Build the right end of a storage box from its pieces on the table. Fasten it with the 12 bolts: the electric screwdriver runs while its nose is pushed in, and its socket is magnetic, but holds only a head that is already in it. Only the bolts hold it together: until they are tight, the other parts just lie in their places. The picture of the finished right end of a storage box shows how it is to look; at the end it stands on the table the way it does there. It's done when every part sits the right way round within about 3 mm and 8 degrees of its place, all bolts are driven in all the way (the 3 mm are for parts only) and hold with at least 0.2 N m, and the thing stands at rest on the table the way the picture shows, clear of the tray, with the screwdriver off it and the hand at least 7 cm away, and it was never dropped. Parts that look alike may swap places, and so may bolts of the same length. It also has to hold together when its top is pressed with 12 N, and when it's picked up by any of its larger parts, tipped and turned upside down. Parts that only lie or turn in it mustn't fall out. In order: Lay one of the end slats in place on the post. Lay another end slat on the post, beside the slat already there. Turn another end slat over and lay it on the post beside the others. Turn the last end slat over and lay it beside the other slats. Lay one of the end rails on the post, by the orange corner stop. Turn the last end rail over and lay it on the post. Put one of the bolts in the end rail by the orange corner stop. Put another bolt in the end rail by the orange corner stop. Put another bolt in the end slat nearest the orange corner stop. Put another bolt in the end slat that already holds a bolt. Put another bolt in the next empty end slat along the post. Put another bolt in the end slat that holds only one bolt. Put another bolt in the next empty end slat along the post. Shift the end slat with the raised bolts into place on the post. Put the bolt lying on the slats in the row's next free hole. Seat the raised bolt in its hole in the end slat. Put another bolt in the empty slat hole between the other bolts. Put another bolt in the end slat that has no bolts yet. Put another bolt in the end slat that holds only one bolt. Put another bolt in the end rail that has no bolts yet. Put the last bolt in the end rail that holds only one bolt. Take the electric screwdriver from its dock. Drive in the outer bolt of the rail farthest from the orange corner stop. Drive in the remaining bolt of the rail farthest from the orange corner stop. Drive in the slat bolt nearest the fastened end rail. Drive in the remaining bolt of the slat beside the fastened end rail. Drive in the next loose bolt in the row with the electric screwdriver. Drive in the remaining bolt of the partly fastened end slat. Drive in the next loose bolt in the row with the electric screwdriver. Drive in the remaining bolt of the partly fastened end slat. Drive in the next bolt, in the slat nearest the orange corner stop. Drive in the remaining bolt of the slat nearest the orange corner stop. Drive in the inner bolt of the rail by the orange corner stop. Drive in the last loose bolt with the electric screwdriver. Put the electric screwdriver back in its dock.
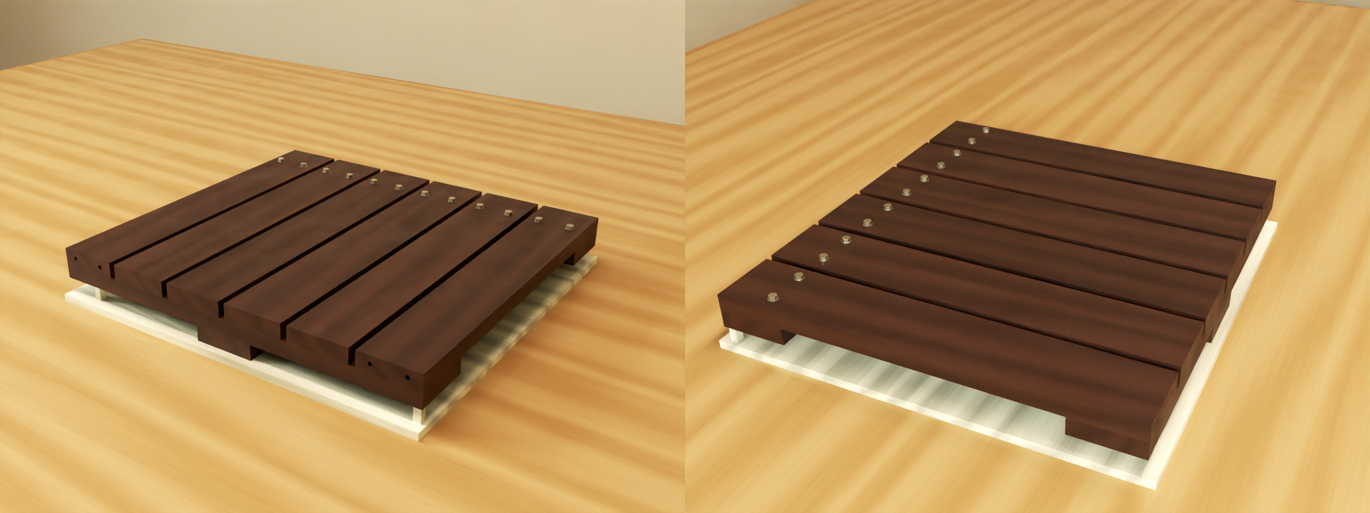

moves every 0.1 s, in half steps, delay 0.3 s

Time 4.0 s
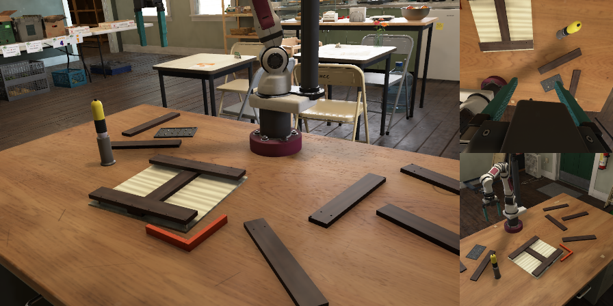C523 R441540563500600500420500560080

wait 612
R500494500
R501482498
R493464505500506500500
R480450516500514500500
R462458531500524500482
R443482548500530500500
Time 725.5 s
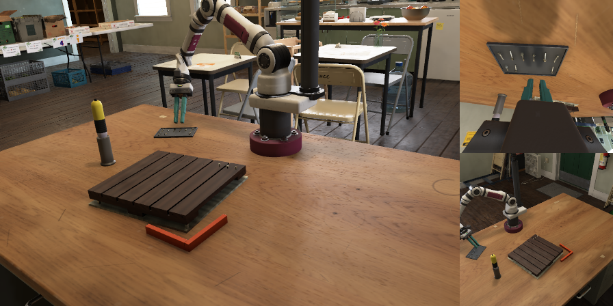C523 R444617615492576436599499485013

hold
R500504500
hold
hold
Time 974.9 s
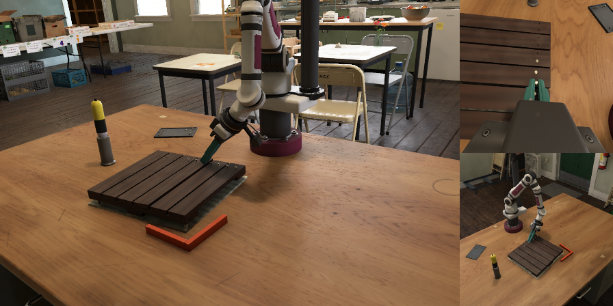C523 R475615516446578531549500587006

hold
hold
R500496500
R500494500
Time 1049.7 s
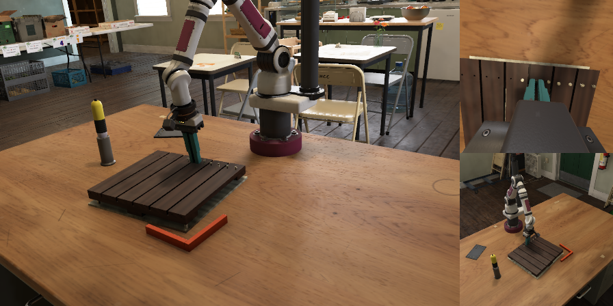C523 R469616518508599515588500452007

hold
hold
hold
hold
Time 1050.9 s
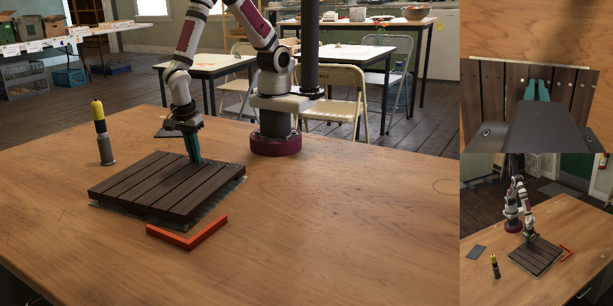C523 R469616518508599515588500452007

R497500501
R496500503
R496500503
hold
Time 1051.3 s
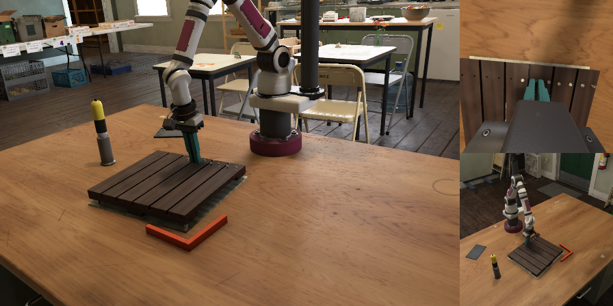C523 R469616518509599514587499452006

hold
hold
hold
hold
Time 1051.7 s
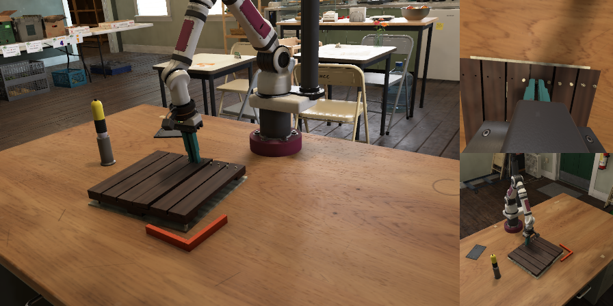C523 R469616518509599514587499452006

hold
hold
hold
hold
hold
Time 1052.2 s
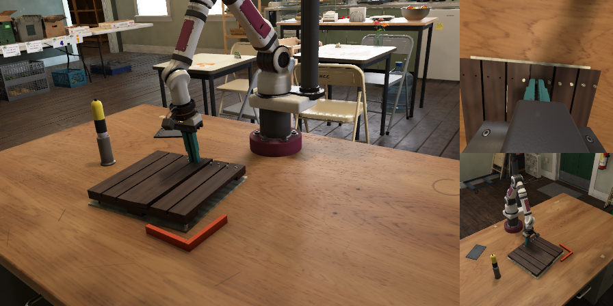C523 R468616518508599514587500451006

hold
hold
hold
hold
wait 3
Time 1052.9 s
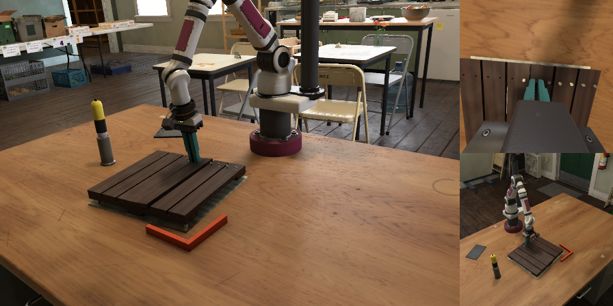C523 R468616519508599514587500451006

hold
hold
hold
hold
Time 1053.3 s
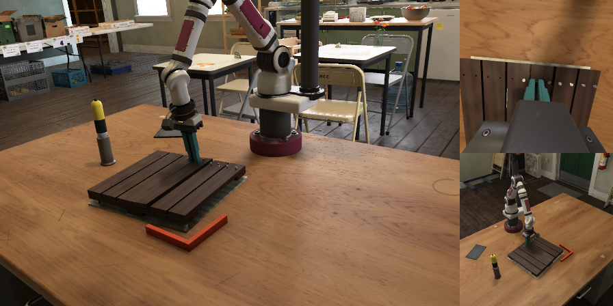C523 R469616519509598515587500452006

hold
hold
hold
hold
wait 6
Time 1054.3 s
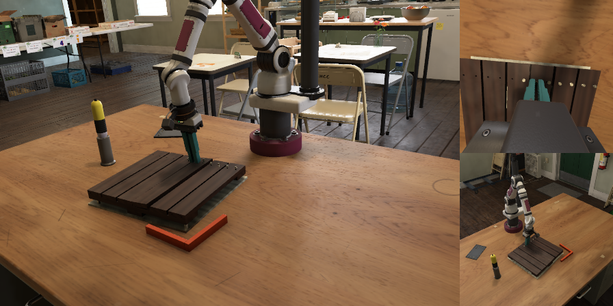C523 R469616519509599515587500451006

hold
hold
hold
hold
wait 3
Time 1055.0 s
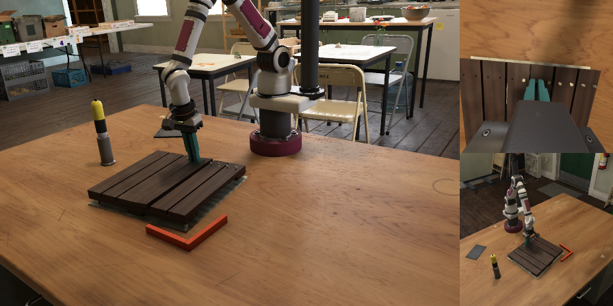C523 R469616519509599515587500452006

hold
hold
hold
hold
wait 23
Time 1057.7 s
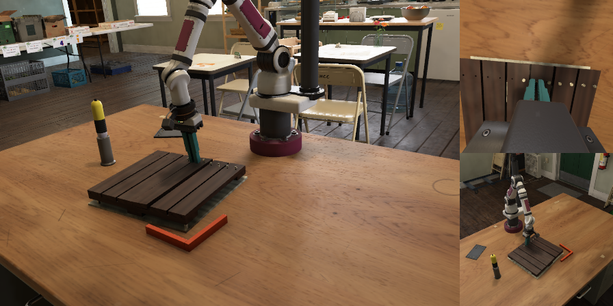C523 R469616519509599514587499451006

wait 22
R500500500
R501500498500500500514
R502498497500500500505
hold
hold
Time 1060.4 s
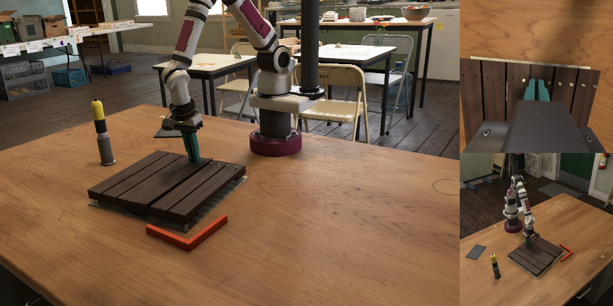C523 R469616519509599515587500451006

hold
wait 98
R500502500496500503500
R498502499492500507500
R497500496486500508500
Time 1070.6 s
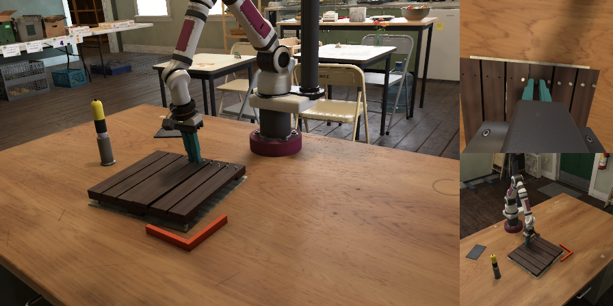C523 R469616518509599515587500451011

R497500496482500508500
R499504497485500506500
R501506498494500503500
R500504500
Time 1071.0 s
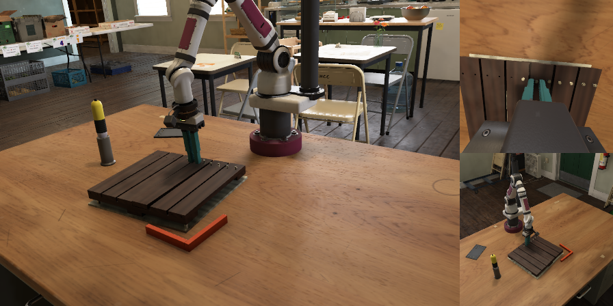C523 R468616518504600506587500452011

R500502500499500502500
R500500500500500500489
R500500500500500500500
hold
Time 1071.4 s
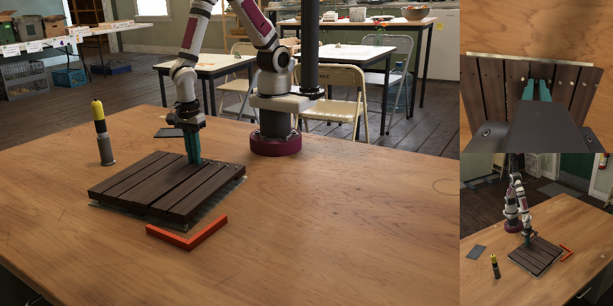C523 R468617517502600503587500452011

hold
hold
hold
hold
hold
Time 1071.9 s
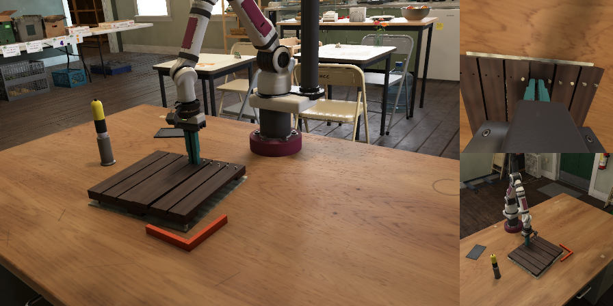C523 R468617517502600503587500451006

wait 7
R500500500503500499500
R500502500510500494500
R500502500520500488500
R502500501526500487500
R502500501526500487500
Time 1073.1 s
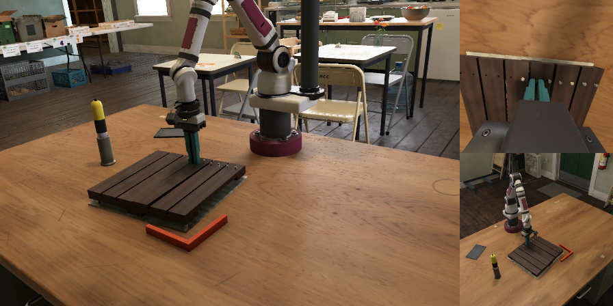C523 R468617517502600504587500451006

R502500501526500487500
R500500500527500485500
R500500500527500485500
R501500498526500487500
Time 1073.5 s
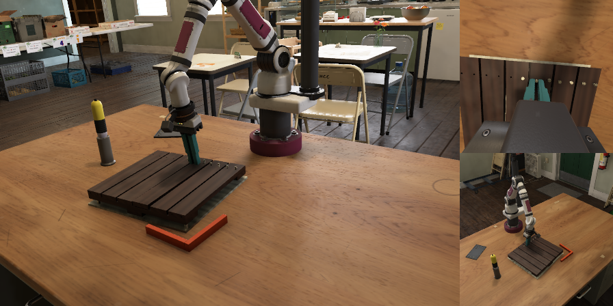C523 R468616517511597519587500451006

R501500498523500488500
R499500497523500488500
R499500497524500486500
R499500497524500486500
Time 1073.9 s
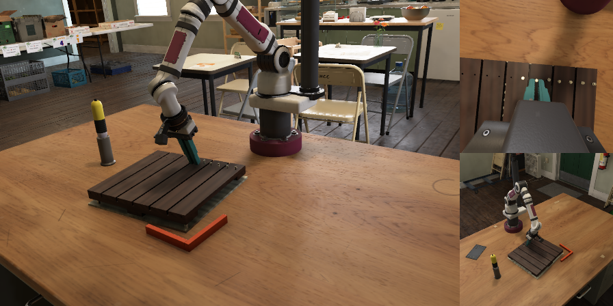C523 R469616517521590538587500451006

R500500500524500486500
R501502503524500486500
R501500503526500487500
R500500500497500501500
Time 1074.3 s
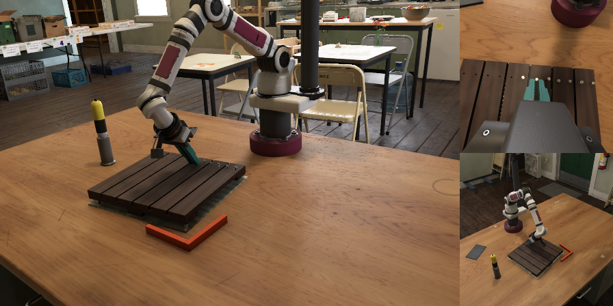C523 R468615517529580552587500451000

hold
hold
hold
hold
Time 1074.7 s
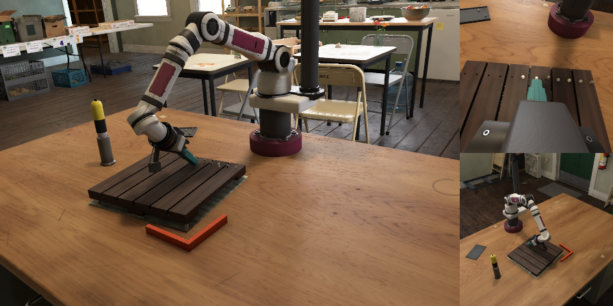C523 R468615517532576557587499451000

hold
hold
hold
hold
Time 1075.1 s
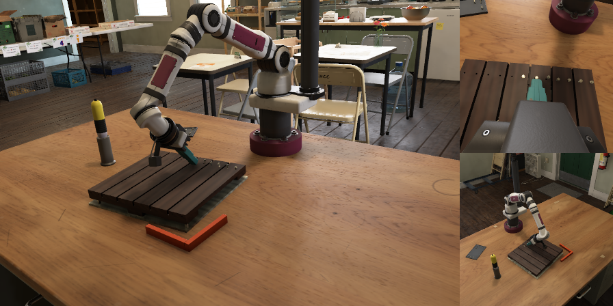C523 R468616517532576556587499451000

hold
hold
hold
hold
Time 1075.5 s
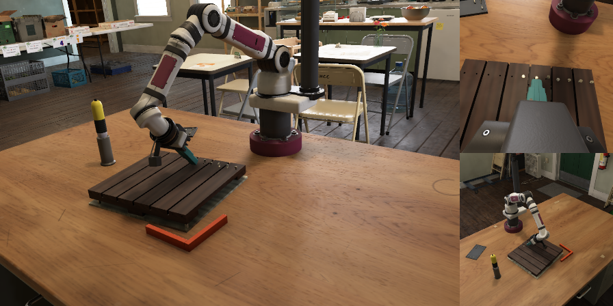C523 R468615517532576556587499451000

hold
hold
hold
hold
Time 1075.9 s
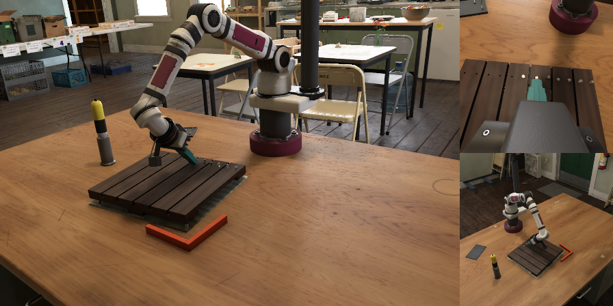C523 R468616517532576556587499451000

hold
hold
hold
hold
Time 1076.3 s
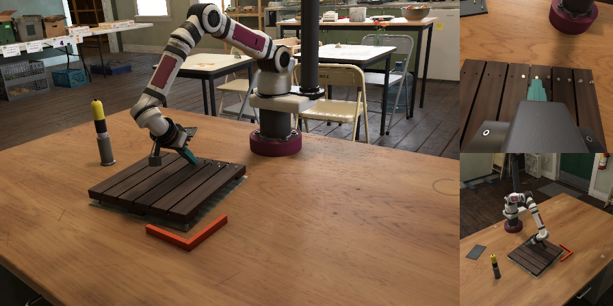C523 R468615517532576556587499451000

hold
hold
hold
hold
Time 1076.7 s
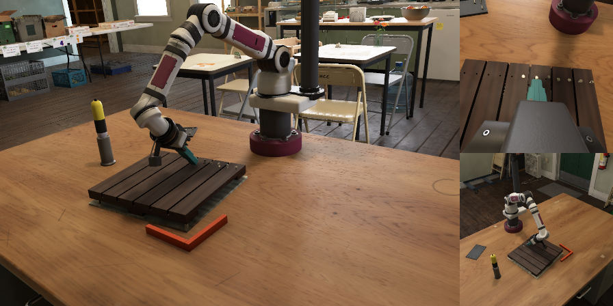C523 R468615517532576556587499451000

hold
hold
hold
hold
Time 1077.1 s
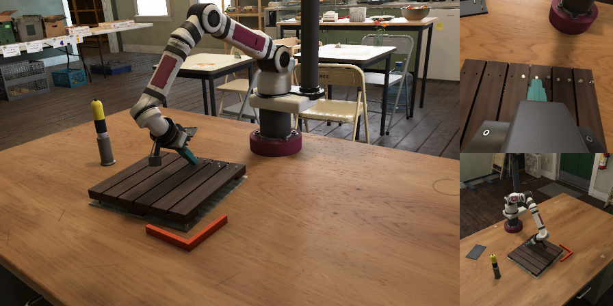C523 R468615517532576556587499451000

hold
hold
hold
hold
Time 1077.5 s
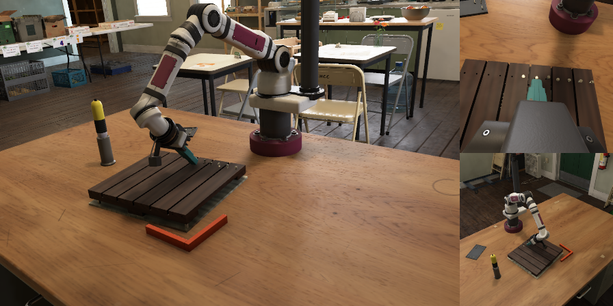C523 R468615517532576556587499451000

hold
hold
hold
hold
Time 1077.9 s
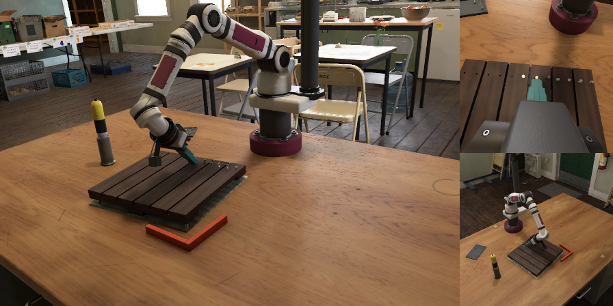C523 R468615517532576556587499451000

hold
hold
hold
hold
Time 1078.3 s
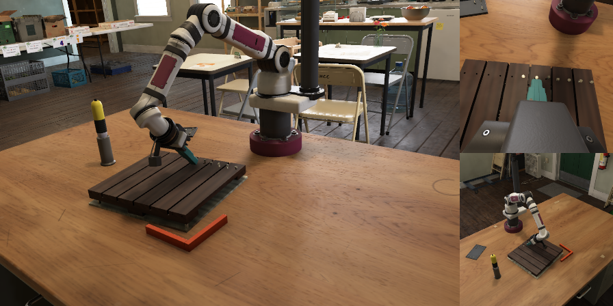C523 R468615517532576556587499451000

hold
hold
hold
hold
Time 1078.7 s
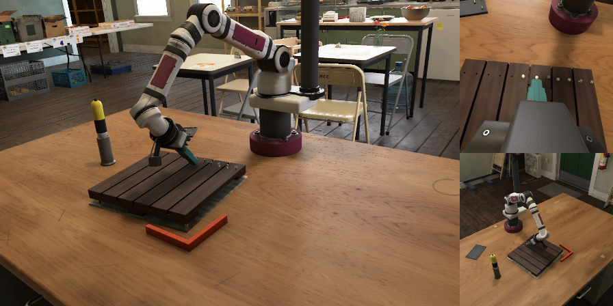C523 R468616517532576556587499451000

hold
hold
hold
hold
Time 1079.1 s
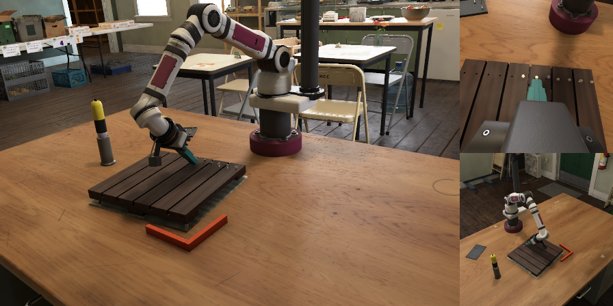C523 R468616517532576556587499451000

hold
hold
hold
hold
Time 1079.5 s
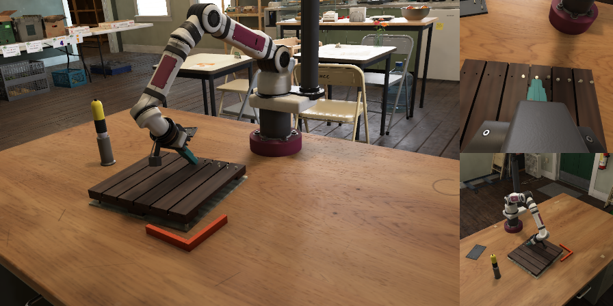C523 R468615517532576556587499451000

hold
hold
hold
hold
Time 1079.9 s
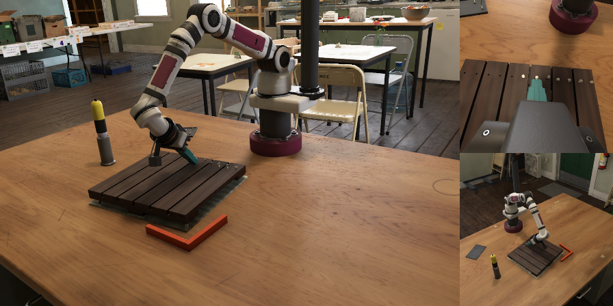C523 R468616517532576556587499451000

hold
hold
hold
hold
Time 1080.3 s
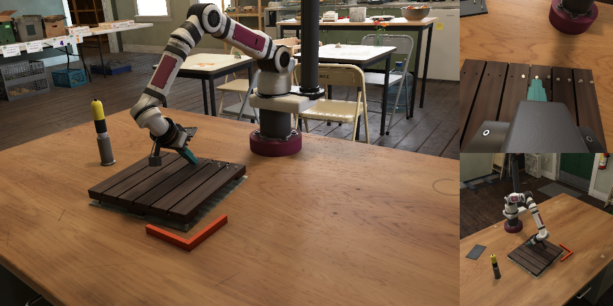C523 R468616517532576556587499451000

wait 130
R499498497499498502514
R497492494496496503512
R493486492490492506500
R493482492481484510500
R495482493473478512500
R498484495471476511500
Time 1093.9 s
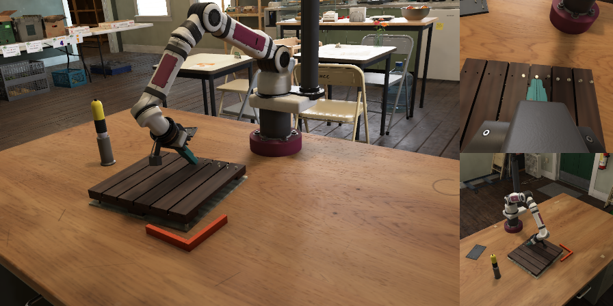C523 R468614516530578555588500453013

R505488498471478511500
R512492500470478508500
R516496500470476508500
R520498502469476506500
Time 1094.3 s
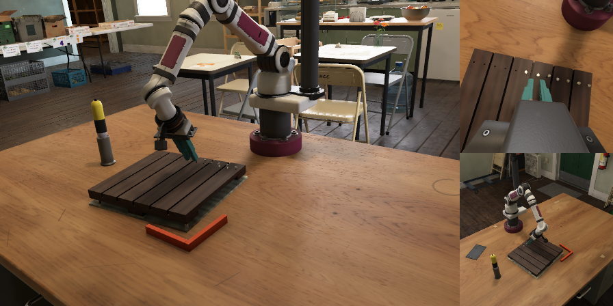C523 R467611515516589543594500467012

R521500500469476506500
R521500500468476505500
R521500500469478503500
R520500502472480501500
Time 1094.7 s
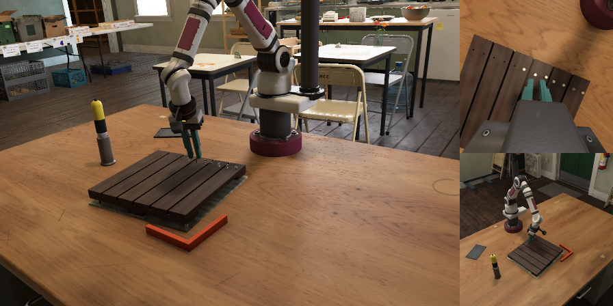C523 R470611515505597524599500483012

R515504502479484500500
R511510501487490499500
R504512500
hold
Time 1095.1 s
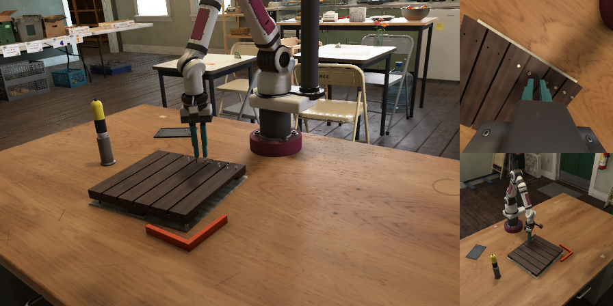C523 R474611515500600504600500498012

hold
hold
hold
hold
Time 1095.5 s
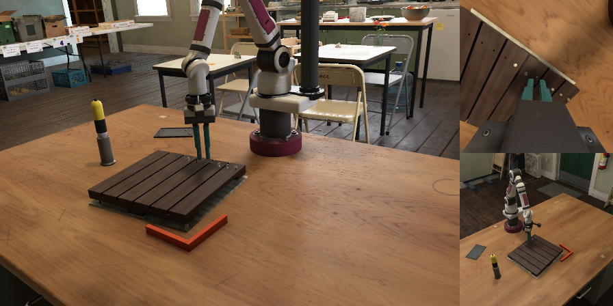C523 R475612515500600500600500501012

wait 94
R500500500500498500500
R502502501500492500500
R501502503500486500500
R502504505500478500500
R502506505500474500500
R500510504500480500500
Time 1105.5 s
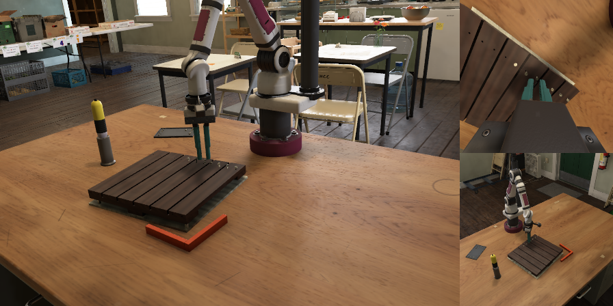C523 R475613515500600500600500506012

R499512502500488500500
R499514502
R500514500
R500512500
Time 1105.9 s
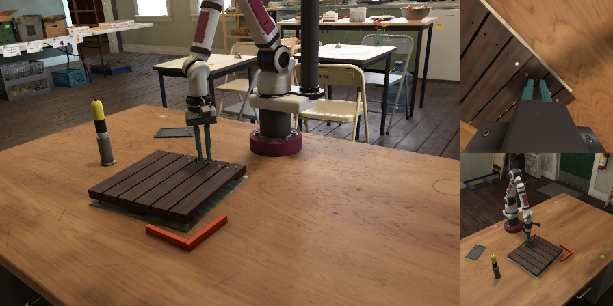C523 R475615516500600500598500520012

R500508500
hold
R500500500500500500488
hold
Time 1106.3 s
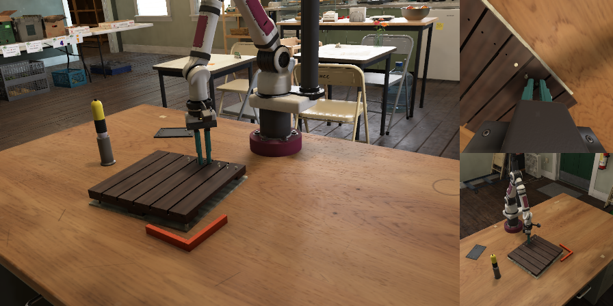C523 R475617516500600500598500521012

hold
hold
hold
hold
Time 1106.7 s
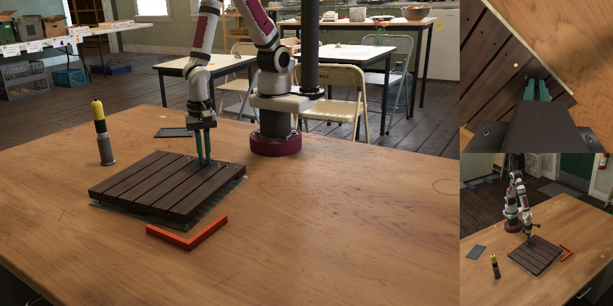C523 R476617516500600500598500521006

hold
hold
hold
hold
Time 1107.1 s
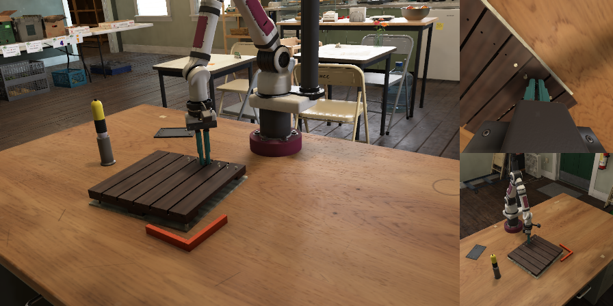C523 R476617516500600500598500521006

hold
hold
hold
hold
